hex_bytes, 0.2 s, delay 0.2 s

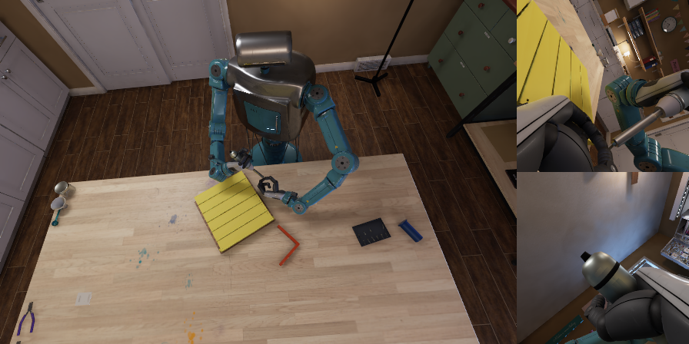R -87 876 560, 66 -38 65, 46 -48 -75, 0, tips 35 63 103, 20 36 69, 5 36 68. L -34 1038 501, -36 -20 91, 91 -30 29, 0, tips 19 -41 106, 19 -53 107, 6 -45 63. Base. Camera 1157, -5 89 45, 100 6 0

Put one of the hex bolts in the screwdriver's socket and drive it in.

800800800800800800FFF8008008008008008008037FF80C8088027FB80678F7C7FED7FC8128057F97E2812800802813800800800
